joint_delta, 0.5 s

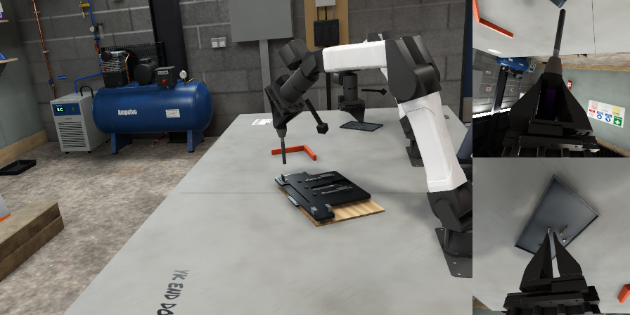R joints -59 37 78 66 90 -75, 237 -677 28, 0 0 -100, -28 96 0, 9. L joints 39 21 75 32 90 1, 474 -32 201, 62 -49 -62, 62 79 -1, 30. Camera 276 1222 540, 25 -91 -32, -97 -23 -10

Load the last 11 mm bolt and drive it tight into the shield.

R501500504495500472501 L500500499500500500490
